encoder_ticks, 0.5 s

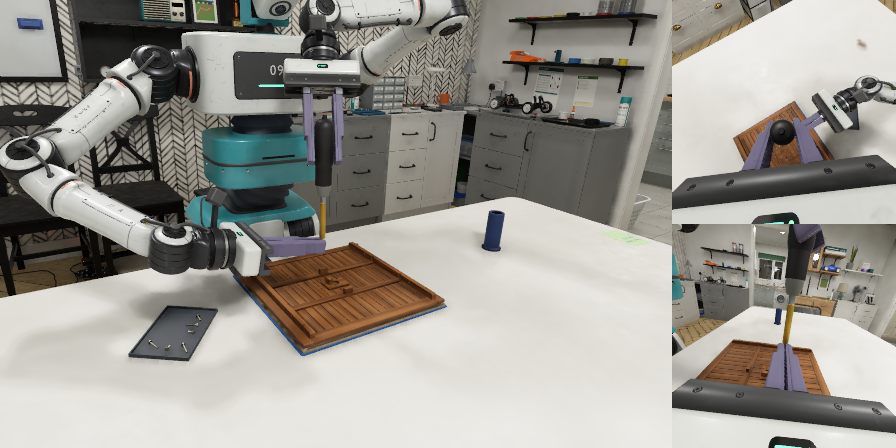R joints 44 52 -69 92 -27 51 -102, 430 -56 125, -1 99 -16, 100 0 -1, 2. L joints 119 14 -96 110 -92 74 -104, 439 -50 291, 45 -19 -87, -39 -92 0, 34. Torso joints 338. Base. Camera 1107 -431 457, -80 49 -35, 51 86 3
2546,2644,1259,3095,1739,2625,882,2,3400,2208,961,3300,1004,2888,864,34,338,0,0,2048

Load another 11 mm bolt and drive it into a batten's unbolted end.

2566,2623,1253,3059,1731,2676,886,0,3400,2208,962,3299,1007,2889,861,0,338,0,0,2048
